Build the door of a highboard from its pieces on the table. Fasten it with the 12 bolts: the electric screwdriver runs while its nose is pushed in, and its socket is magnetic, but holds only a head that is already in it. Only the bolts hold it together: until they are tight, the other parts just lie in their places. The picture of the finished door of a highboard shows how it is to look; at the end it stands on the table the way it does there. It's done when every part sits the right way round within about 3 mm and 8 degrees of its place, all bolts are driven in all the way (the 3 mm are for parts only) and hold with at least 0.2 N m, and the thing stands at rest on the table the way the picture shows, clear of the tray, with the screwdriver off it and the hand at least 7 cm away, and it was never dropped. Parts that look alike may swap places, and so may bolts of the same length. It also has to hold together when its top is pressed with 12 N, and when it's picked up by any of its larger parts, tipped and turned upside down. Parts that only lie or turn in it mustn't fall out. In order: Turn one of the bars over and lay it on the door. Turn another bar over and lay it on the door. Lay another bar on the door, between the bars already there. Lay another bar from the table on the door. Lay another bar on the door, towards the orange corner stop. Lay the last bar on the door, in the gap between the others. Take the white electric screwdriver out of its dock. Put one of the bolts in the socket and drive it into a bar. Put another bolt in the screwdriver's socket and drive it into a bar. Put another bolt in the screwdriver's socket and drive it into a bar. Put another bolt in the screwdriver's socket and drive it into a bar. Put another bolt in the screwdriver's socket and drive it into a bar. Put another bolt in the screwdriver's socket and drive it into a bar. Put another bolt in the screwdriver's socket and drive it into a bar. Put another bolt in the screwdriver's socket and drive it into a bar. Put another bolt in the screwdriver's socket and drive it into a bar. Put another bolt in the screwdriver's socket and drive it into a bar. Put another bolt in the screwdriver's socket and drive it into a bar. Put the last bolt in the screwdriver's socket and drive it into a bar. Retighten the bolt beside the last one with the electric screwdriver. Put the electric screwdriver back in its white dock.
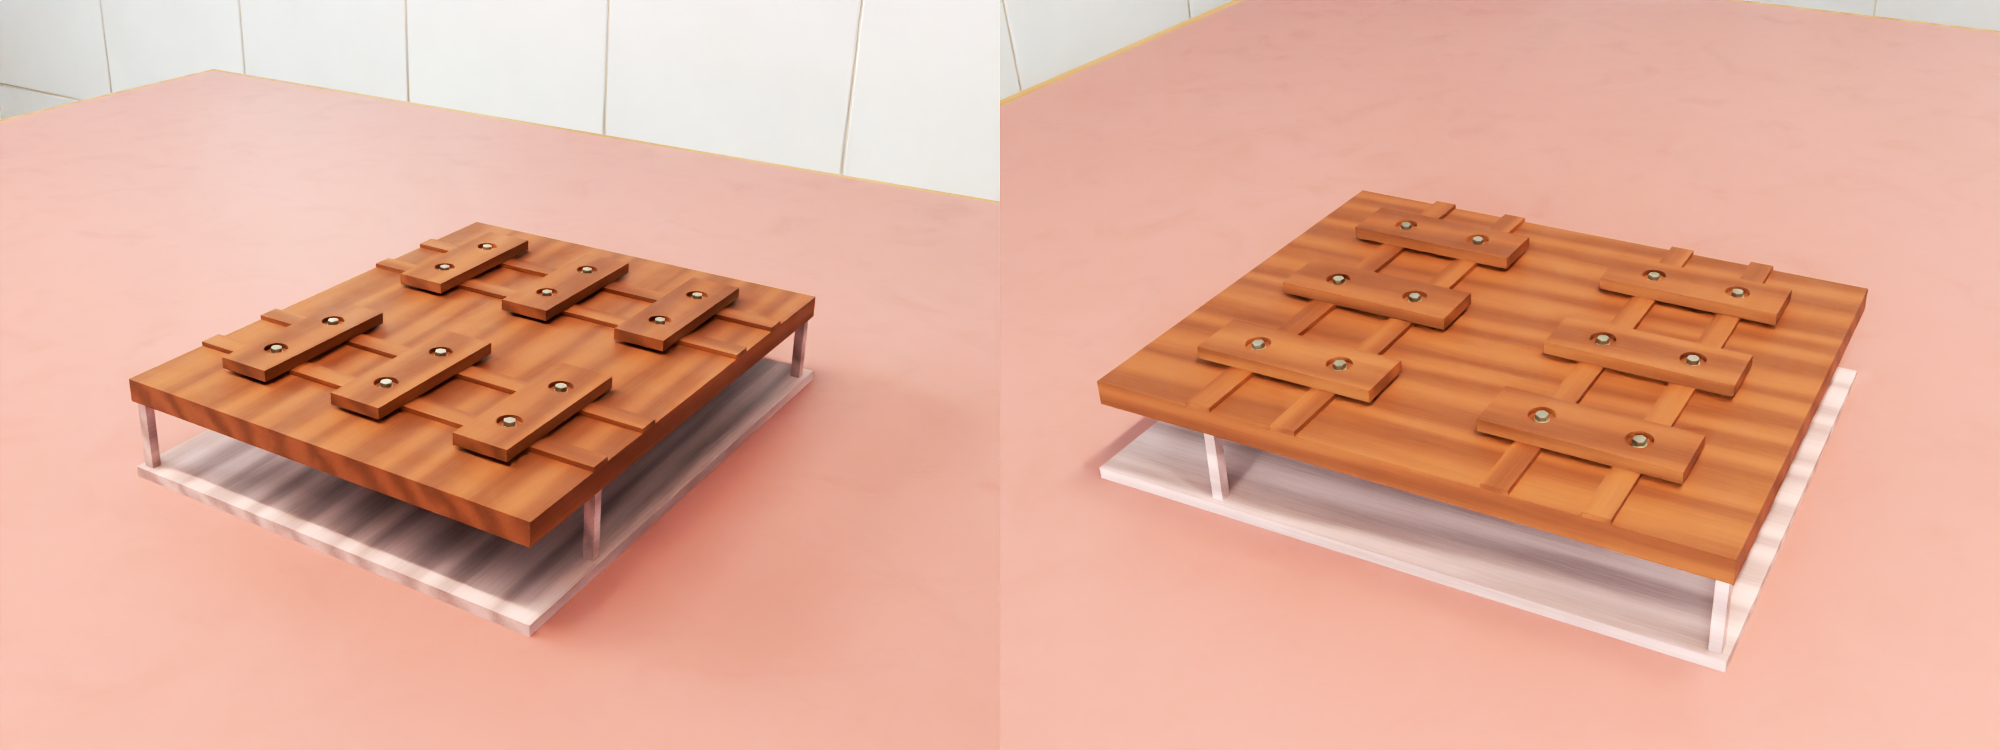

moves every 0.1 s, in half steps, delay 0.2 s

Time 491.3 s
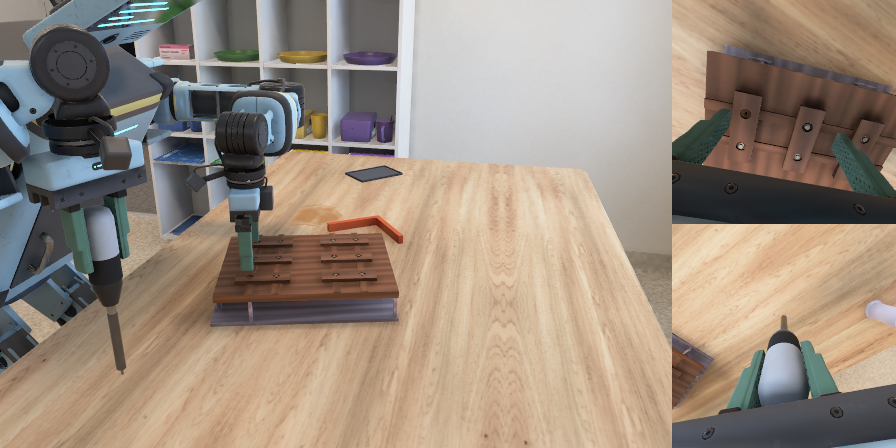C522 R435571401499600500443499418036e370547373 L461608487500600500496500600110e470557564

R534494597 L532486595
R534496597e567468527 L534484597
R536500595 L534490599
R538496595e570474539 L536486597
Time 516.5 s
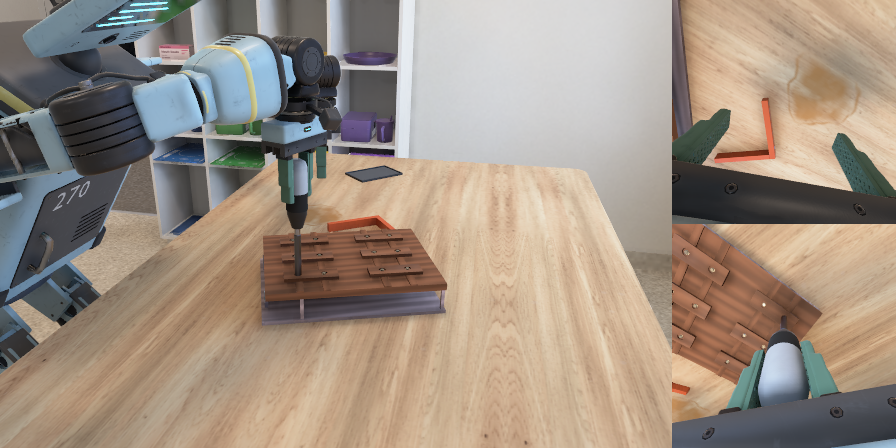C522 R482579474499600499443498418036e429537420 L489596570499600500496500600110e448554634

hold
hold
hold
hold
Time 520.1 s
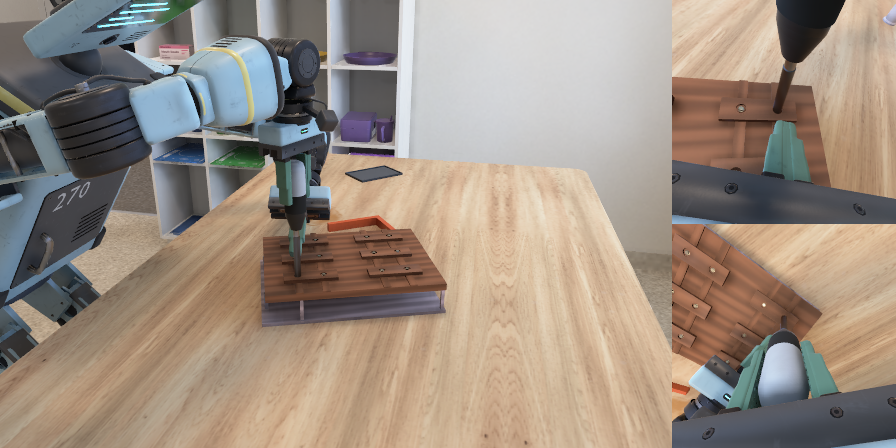C522 R481580474500600499443500418036e429538419 L479609482493562422400500508000e465577601

hold
hold
hold
hold
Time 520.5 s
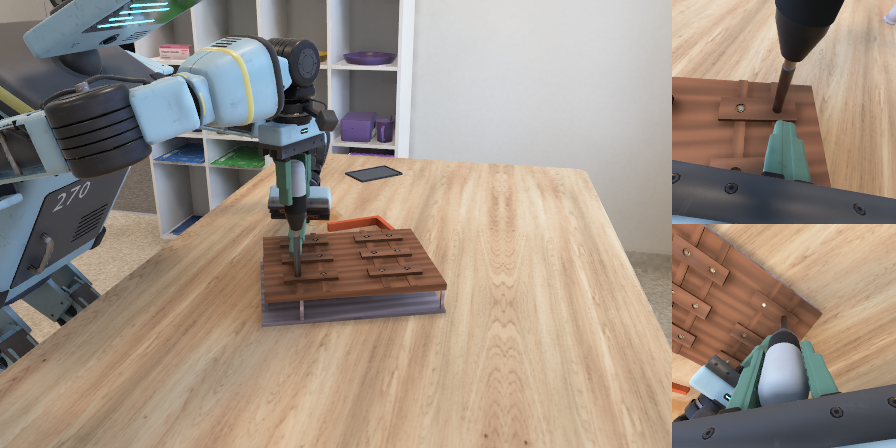C522 R481580474500600499443500418036e429538419 L479609483494562422400500508000e465577601

hold
hold
hold
hold
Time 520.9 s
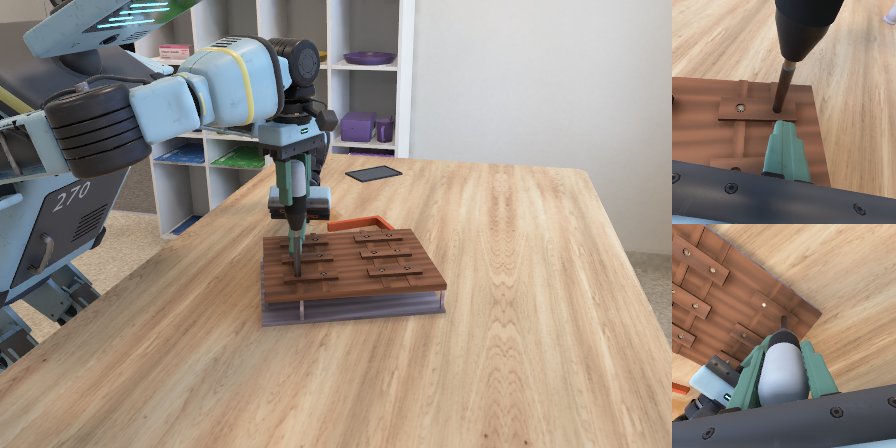C522 R481580474500600499443500418036e429538419 L479609483494562422400500508000e465577601

hold
hold
hold
hold
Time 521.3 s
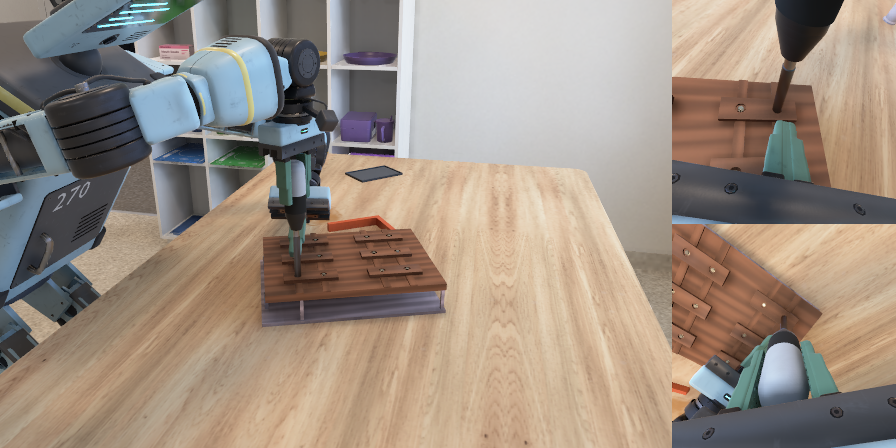C522 R481580474500600499443500418036e429538419 L479609483494562422400500508000e465577601

hold
hold
hold
hold
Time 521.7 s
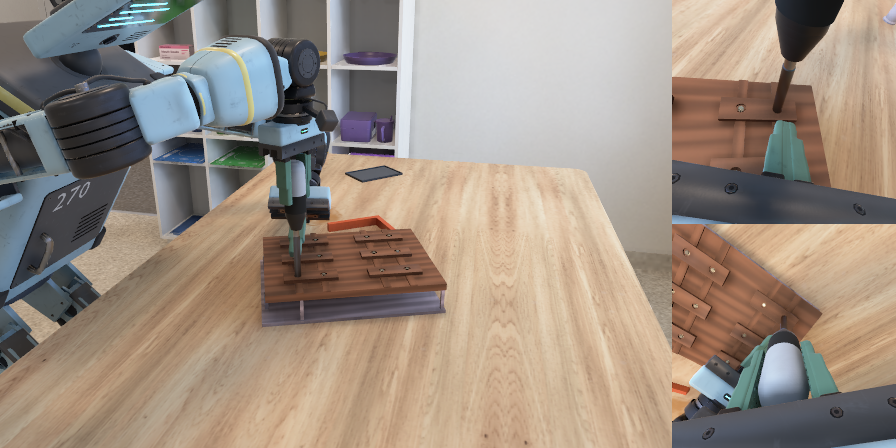C522 R481580474500600499443500418036e429538419 L479609483494562422400500508000e465577601

hold
hold
hold
hold
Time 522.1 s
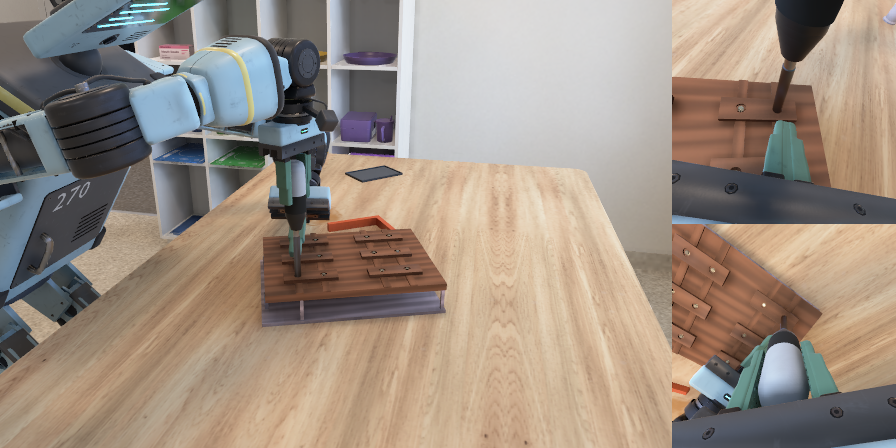C522 R481580474500600499443500418036e429538419 L479609483494562422400500508000e465577601

hold
hold
hold
hold
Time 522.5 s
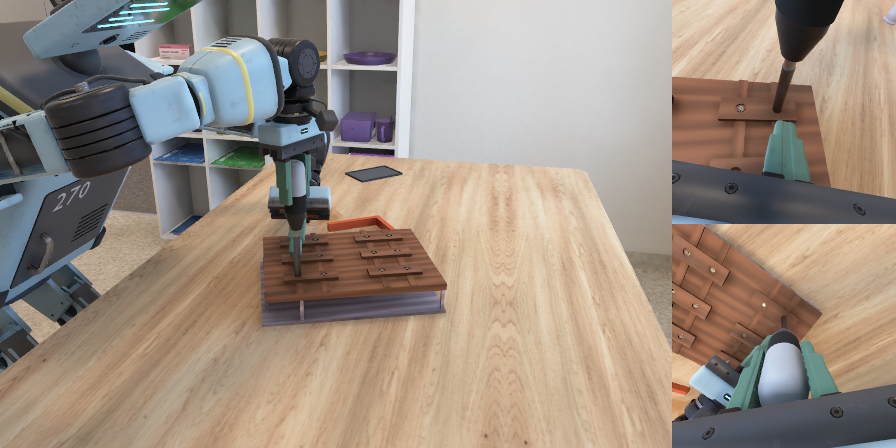C522 R481580474500600499443500418036e429538419 L479609483494562422400500508000e465577601

hold
hold
hold
hold
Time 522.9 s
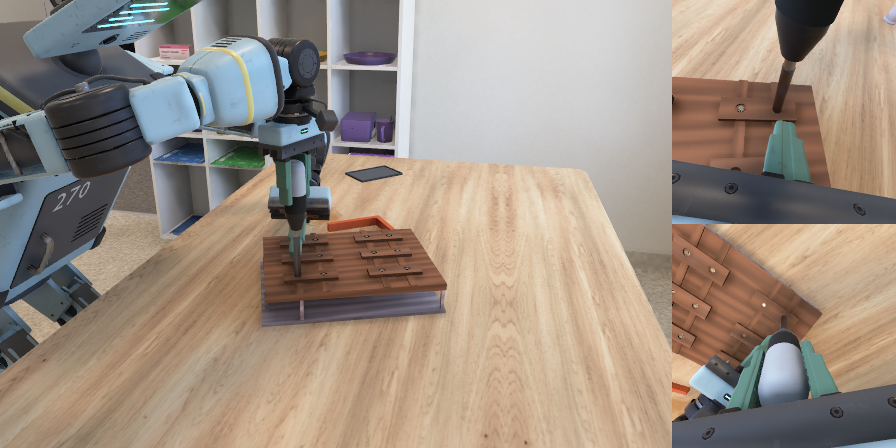C522 R481580474500600499443500418036e429538419 L479609483494562422400500508000e465577601

hold
hold
hold
hold
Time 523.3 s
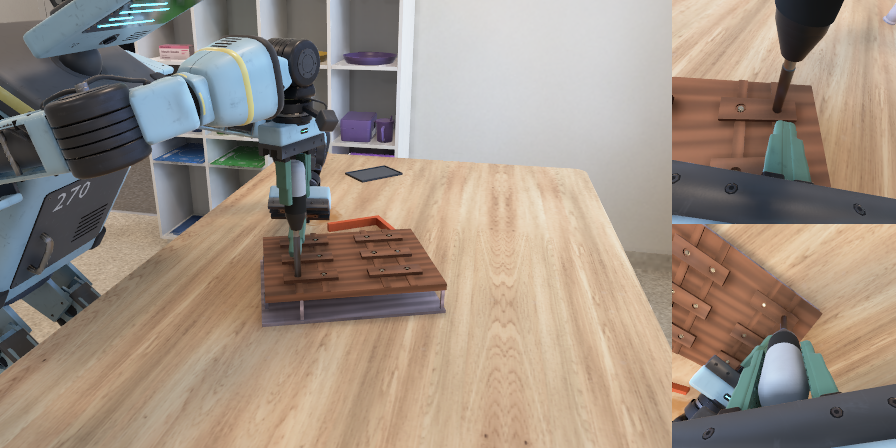C522 R481580474500600499443500418036e429538419 L479609483494562422400500508000e465577601

hold
hold
hold
hold
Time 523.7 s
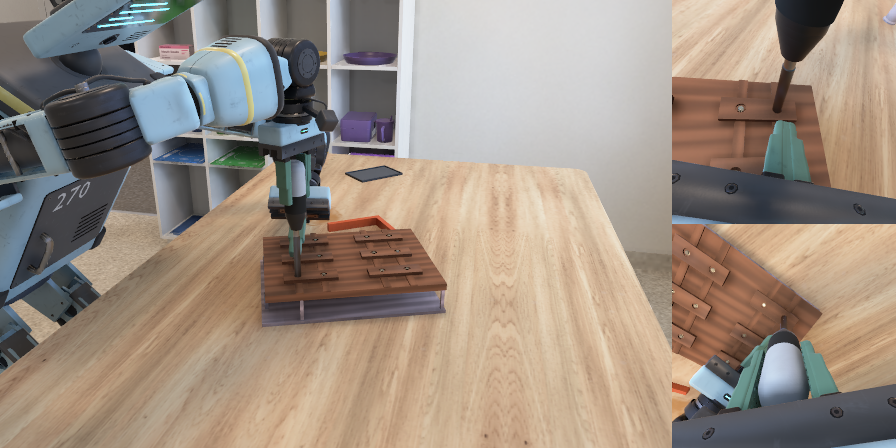C522 R481580474500600499443500418036e429538419 L479609483494562422400500508000e465577601

hold
hold
hold
hold
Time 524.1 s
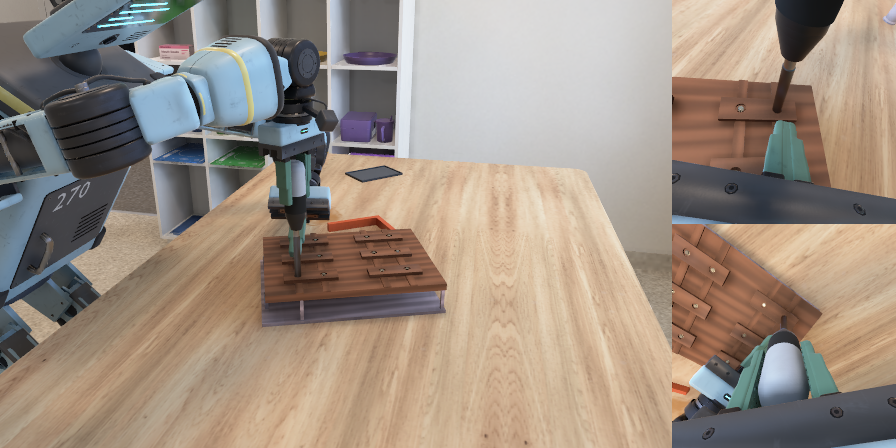C522 R481580474501600499443500418036e429538419 L479609483494562422400500508000e465577601

hold
hold
hold
hold
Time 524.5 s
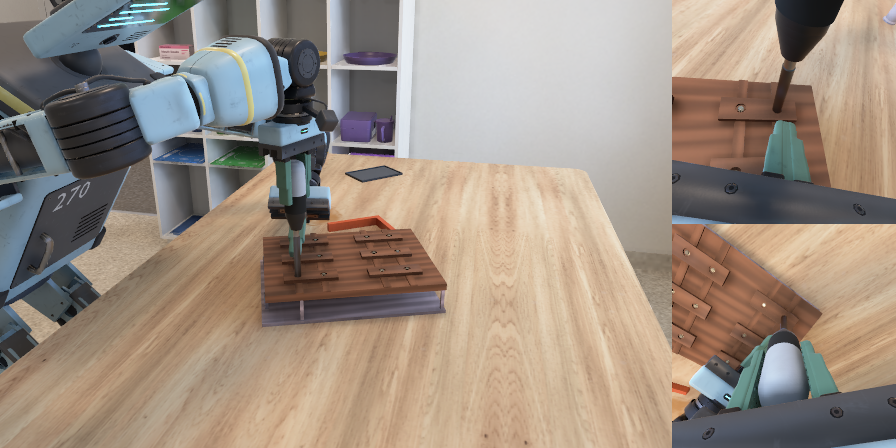C522 R481580474500600499443500418036e429538419 L479609483494562422400500508000e465577601

L502502500
L502506500
L502510500
L500512500
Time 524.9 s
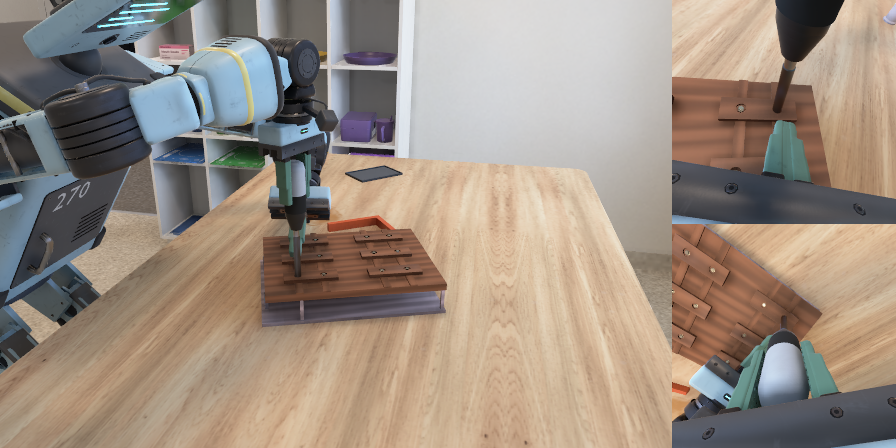C522 R481580474500600499443500418036e429538419 L480609483494562422400500508000e465578601

L500512500
L500512500
L500510500
L500508500
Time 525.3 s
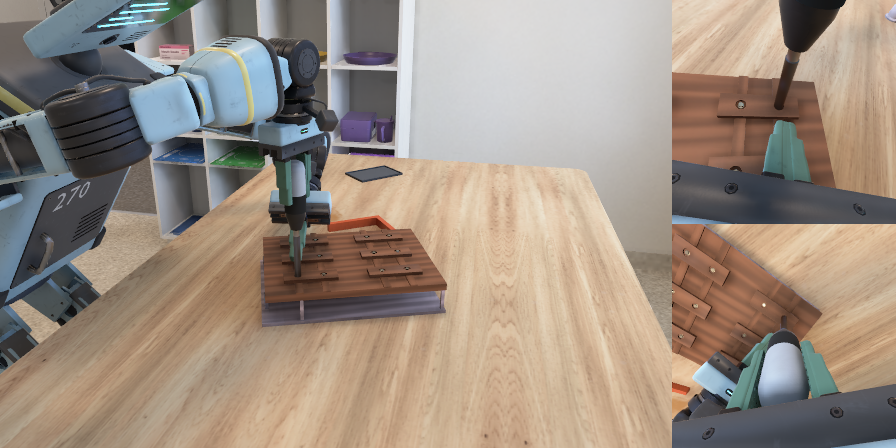C522 R481580474500600499443500418036e429538419 L480612483493562422400500508000e465579600

L500508500
L500506500
L500506500
hold
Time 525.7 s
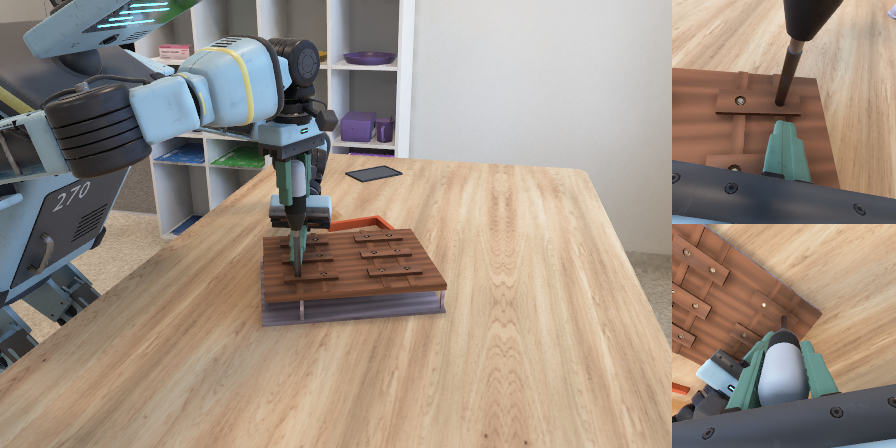C522 R481580474501600499443500418036e429538419 L480614482494562422400500508000e464580600

L500504500
L500506500
hold
R500498500500500500500 L500500500
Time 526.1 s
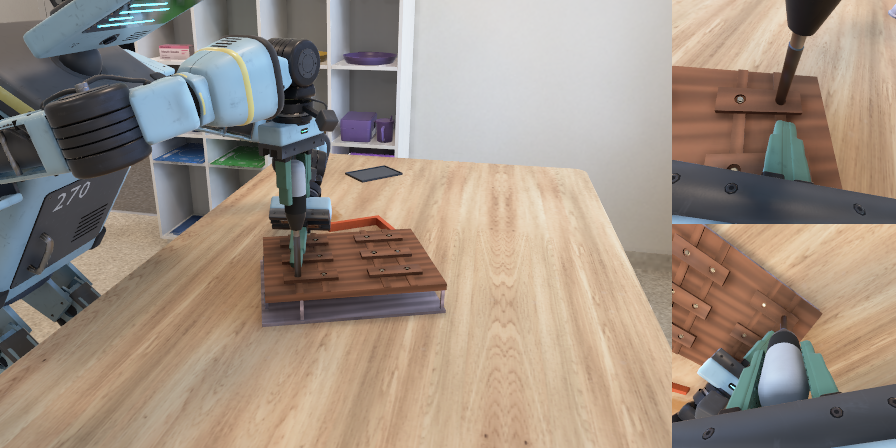C522 R481580474500600499443500418036e429538419 L480614482494562422400500508000e464580600

hold
L500500500500500500500
hold
hold
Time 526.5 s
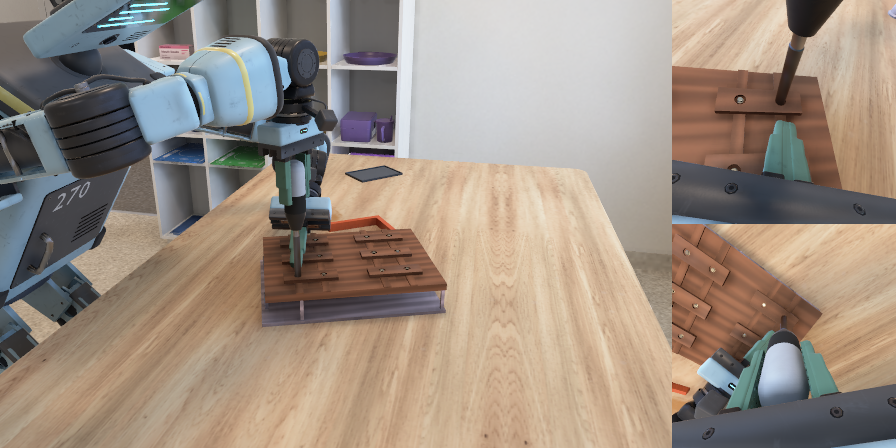C522 R481580474501600499443500418036e428538419 L480614482494562422400500508000e464580600

hold
hold
hold
hold
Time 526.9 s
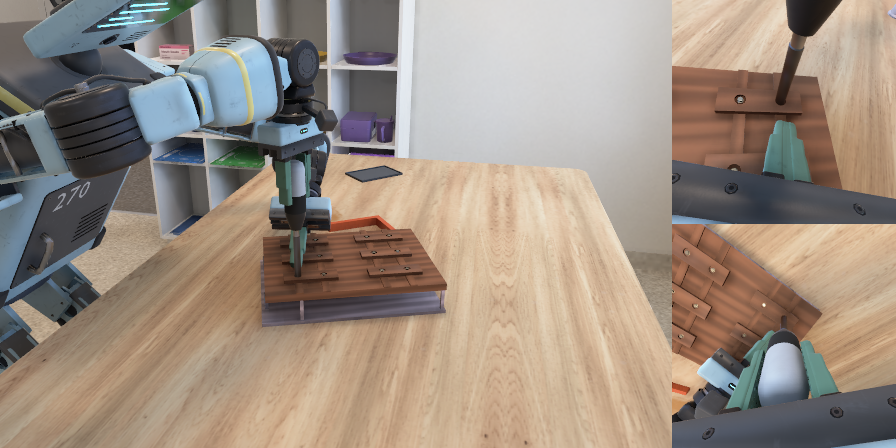C522 R481580474501600499443500418036e428538419 L480614482494562422400500508000e464580600

L500502500
L500504500
L500506502
L500508502
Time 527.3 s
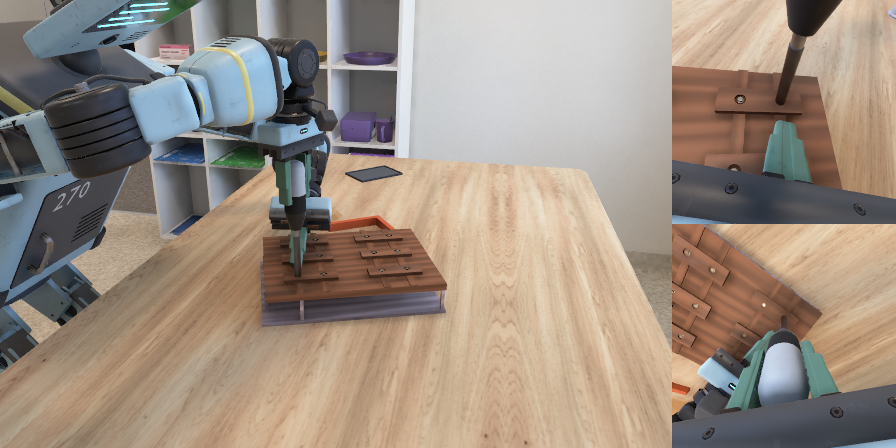C522 R481580474501600499443500418036e428538419 L480614482494562422400500508000e464580600

L500508500
hold
hold
hold
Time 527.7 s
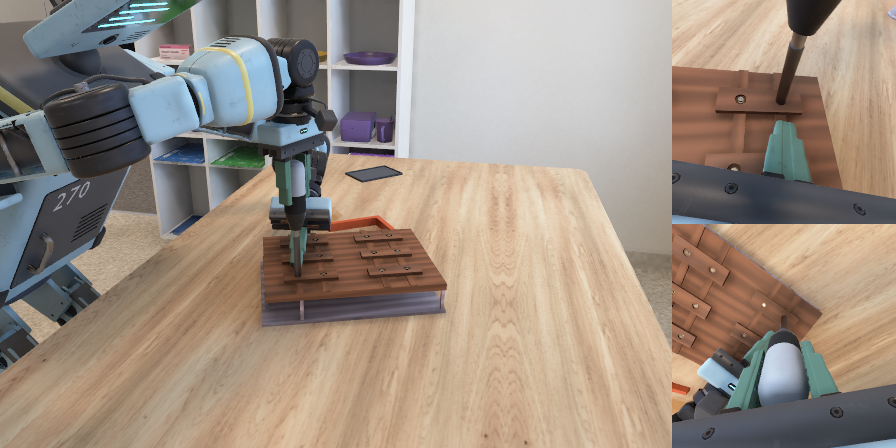C522 R481580474501600499443500418036e428538419 L480614482494561421400500508000e464581601

hold
hold
hold
hold
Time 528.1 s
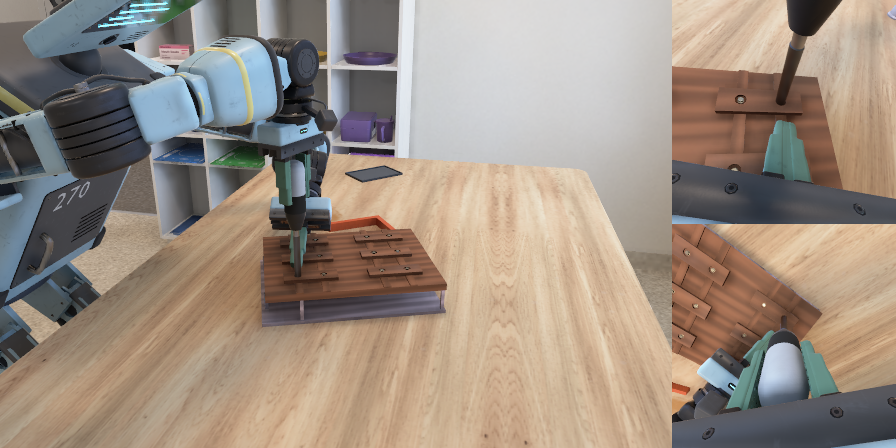C522 R481580474501600499443500418036e428538419 L480614482494561421400500508000e464581601

hold
hold
hold
hold
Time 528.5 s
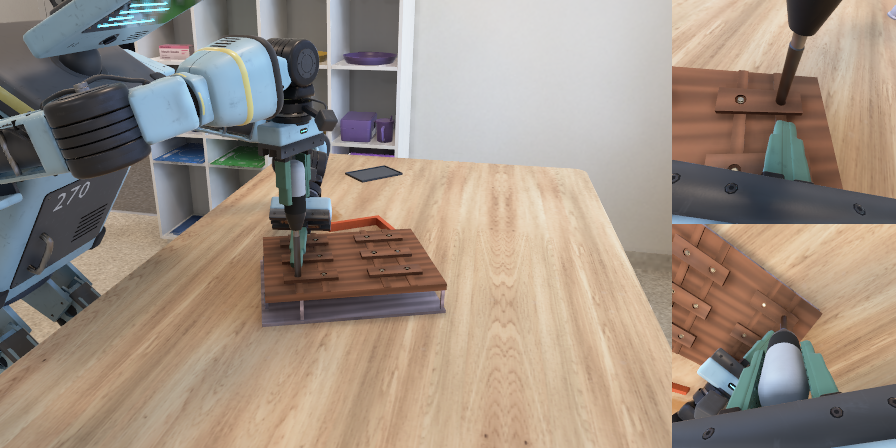C522 R481580474501600499443500418036e428538419 L480614482494561421400500508000e464581601

hold
hold
hold
hold
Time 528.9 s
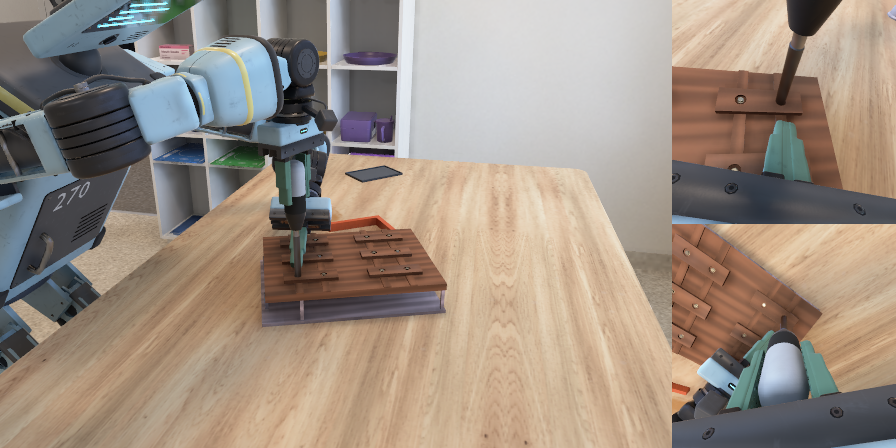C522 R481580474501600499443500418036e428538419 L480614482494561421400500508000e464581601

hold
hold
hold
hold
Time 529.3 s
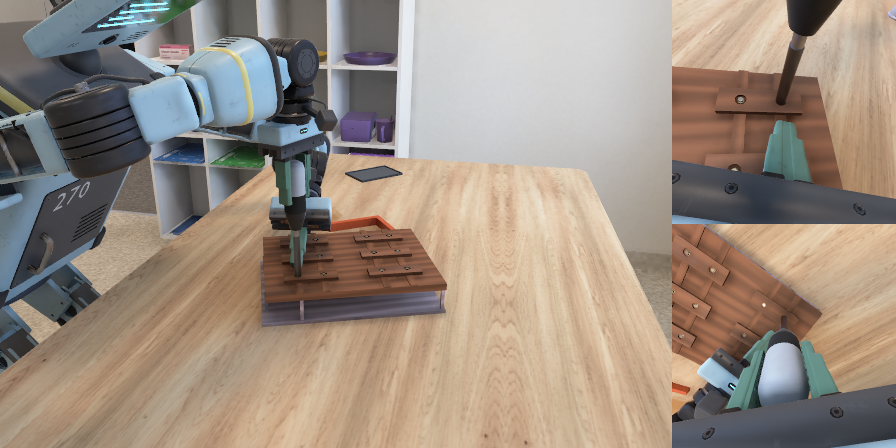C522 R481580474501600499443500418036e428538419 L480614482494561421400500508000e464581601

hold
hold
hold
hold
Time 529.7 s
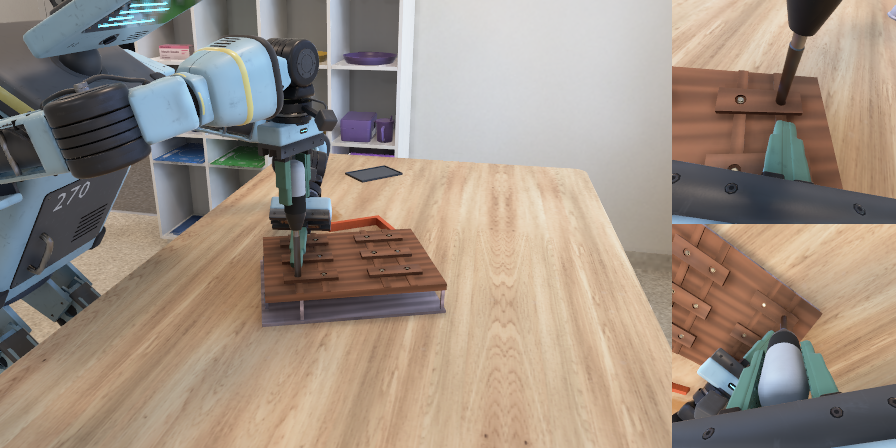C522 R481580474501600499443500418036e428538419 L480614482494561421400500508000e464581601

hold
hold
hold
hold
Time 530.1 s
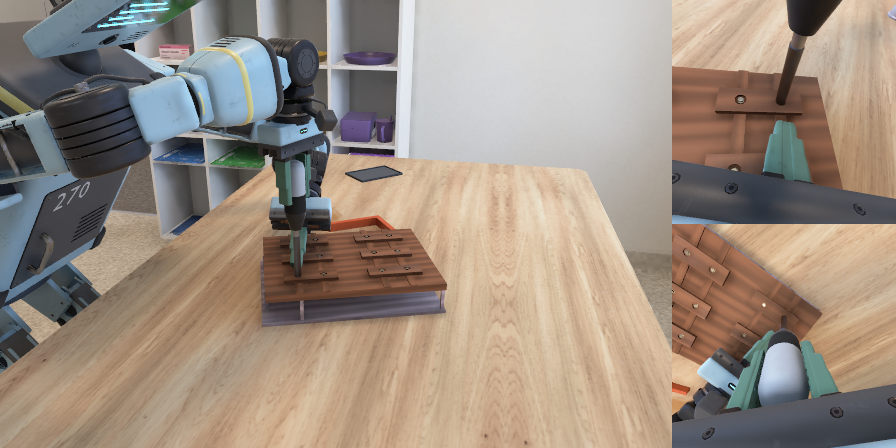C522 R481580474501600499443500418036e428538419 L480614482494561421400500508000e464581601

hold
hold
hold
hold
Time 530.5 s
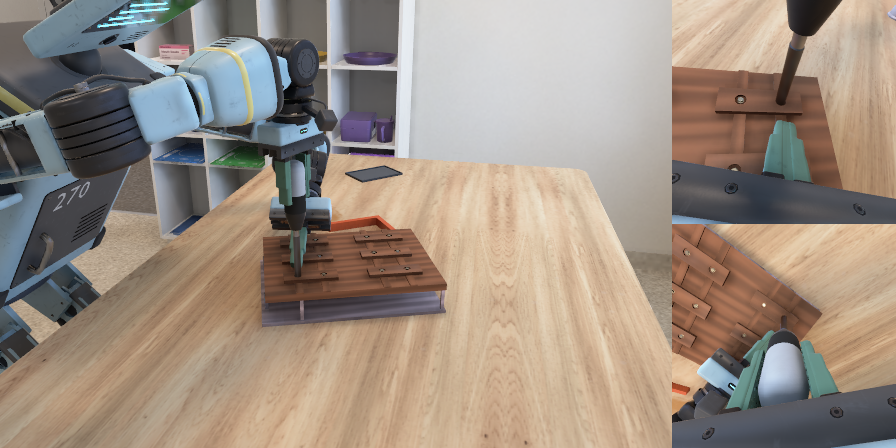C522 R481580474501600499443500418036e428538419 L480614482494561421400500508000e464581601

hold
hold
hold
hold
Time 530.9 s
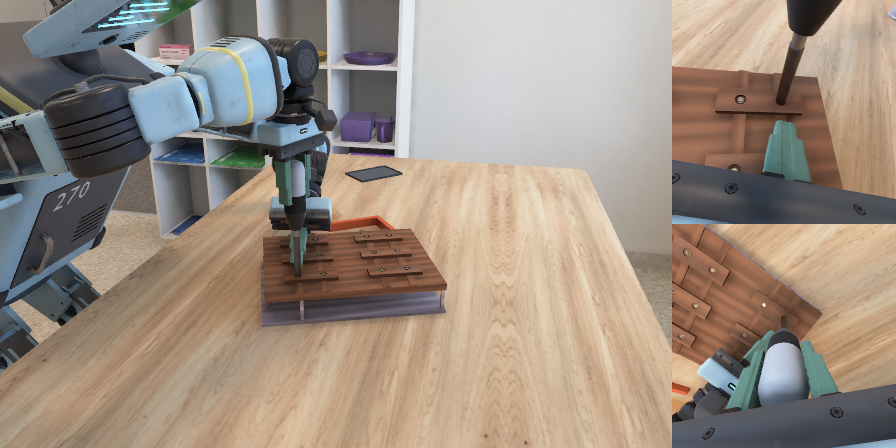C522 R481580474501600499443500418036e428538419 L480614482494561421400500508000e464581601

hold
hold
hold
hold
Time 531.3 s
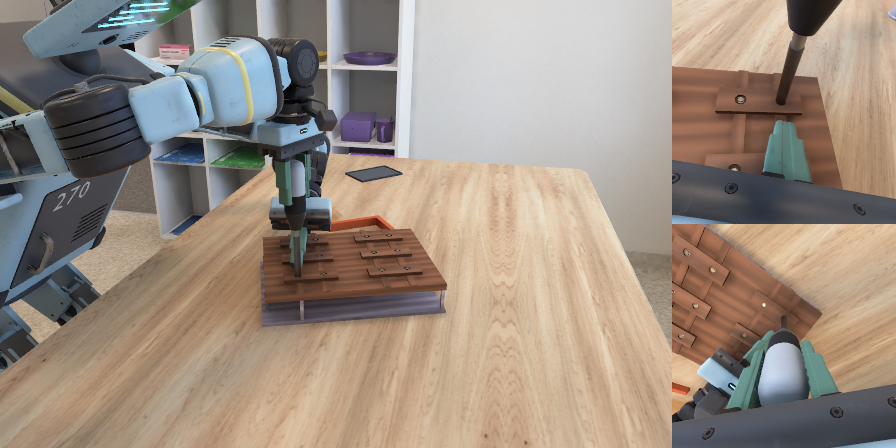C522 R481580474501600499443500418036e428538419 L480614482494561421400500508000e464581601

hold
hold
hold
hold
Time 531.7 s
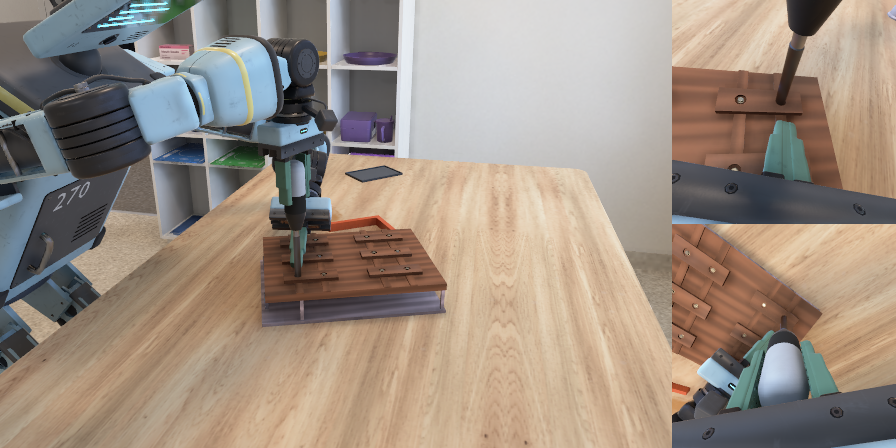C522 R481580474501600499443500418036e428538419 L480614482494561421400500508000e464581601

hold
hold
hold
hold
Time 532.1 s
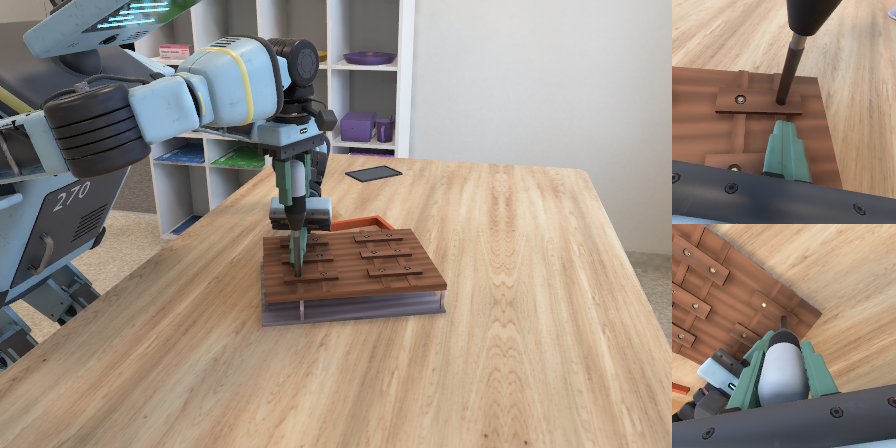C522 R481580474501600499443500418036e428538419 L480614482494561421400500508000e464581601

hold
hold
hold
hold
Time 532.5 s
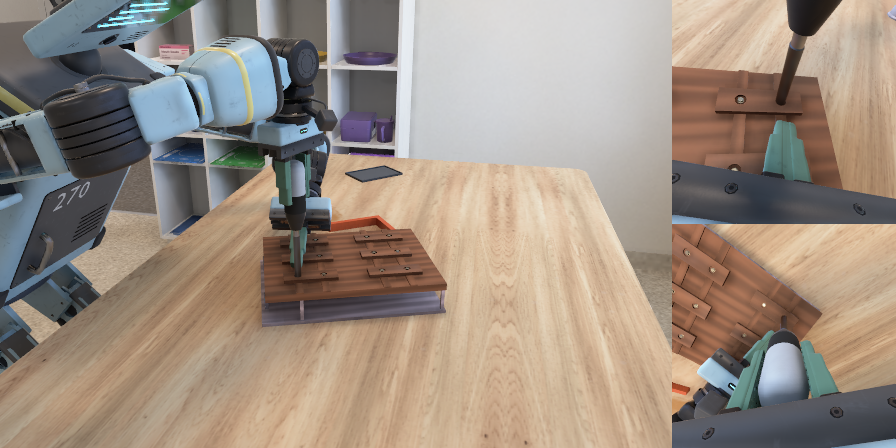C522 R481580474501600499443500418036e428538419 L480614482494561421400500508000e464581601

hold
L500510500
L500512500
L500514502
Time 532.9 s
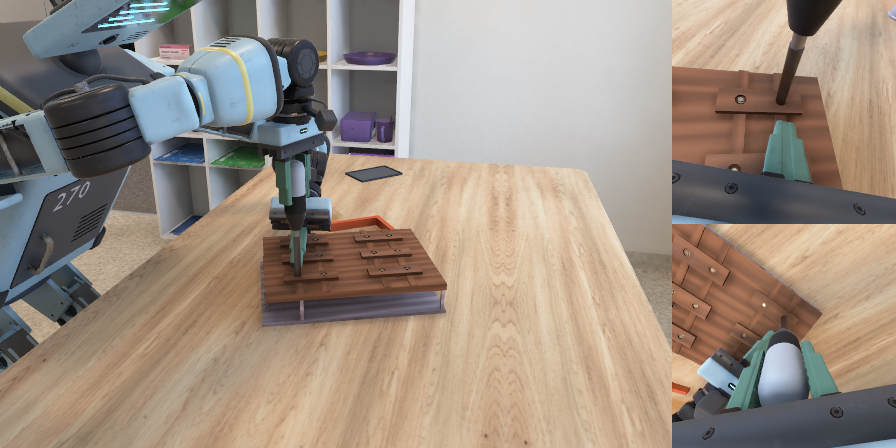C522 R481580474501600499443500418036e428538419 L480614482494561421400500508000e464581601

L500516502
hold
hold
hold
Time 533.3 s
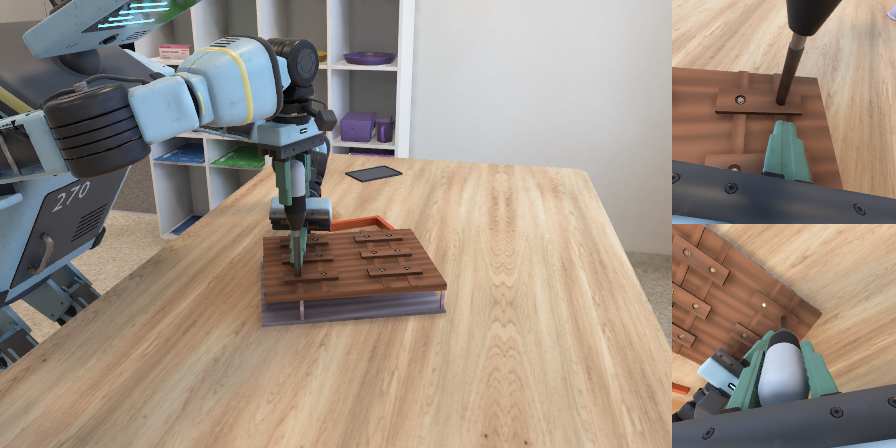C522 R481580474501600499443500418036e428538419 L480614482494561421400501508000e464581601

hold
hold
hold
hold
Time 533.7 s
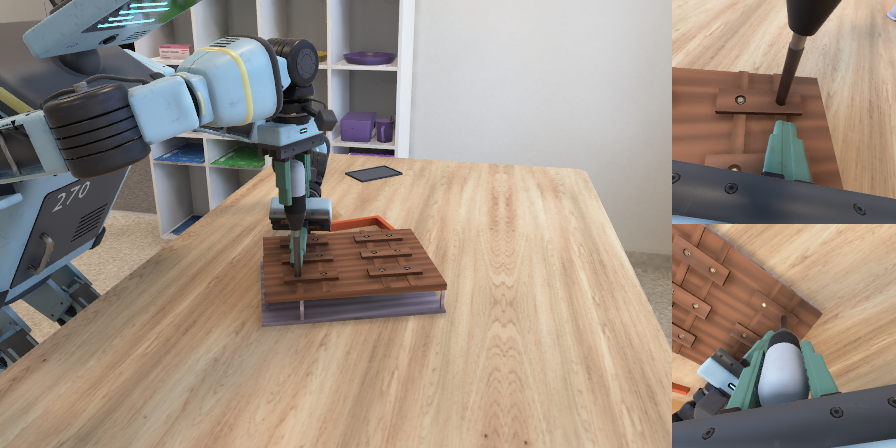C522 R481580474501600499443500418036e428538419 L480614482494561421400500508000e464581601

hold
R502496500
R500494500
R500492500
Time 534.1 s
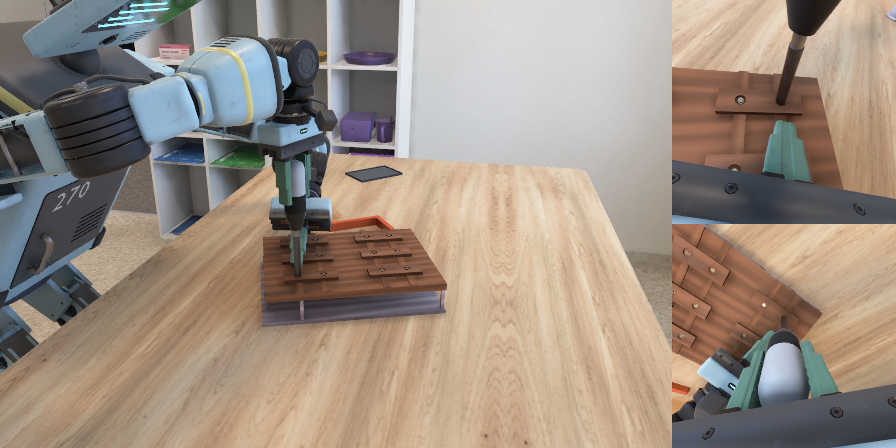C522 R481580474501600499443500418036e429538419 L480614482494561421400500508000e464581601

R500490500
R500488500
R500486500
R500484500
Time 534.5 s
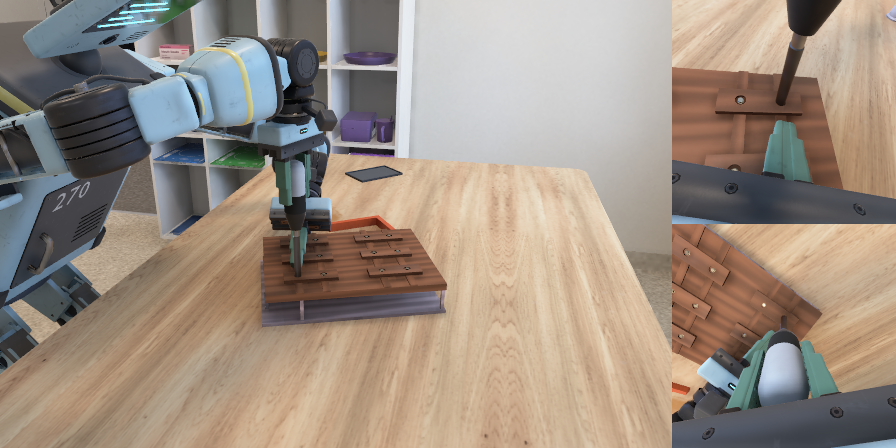C522 R481580474501600499443500418036e428538419 L480614482494561421400500508000e464581601

R502482500
R500480500
R500478500
hold
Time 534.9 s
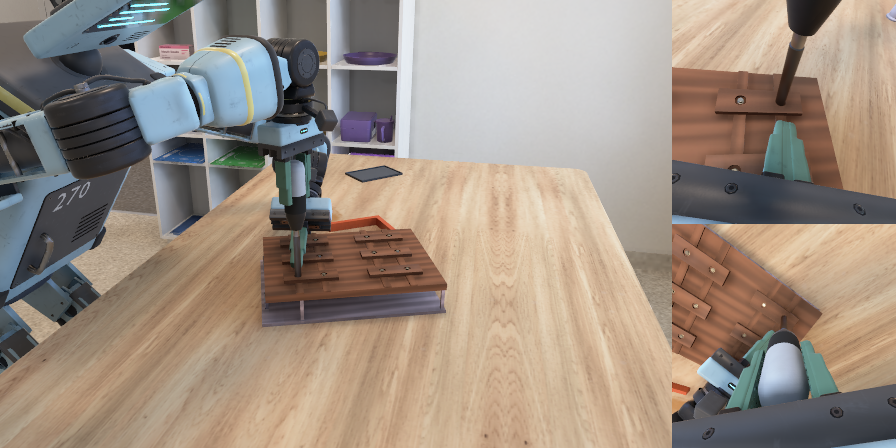C522 R481580473501600499443500418036e428538419 L480614482494561421400500508000e464581601

R498478500
R498478500
R498498500500500500500 L498500500500500500500
hold
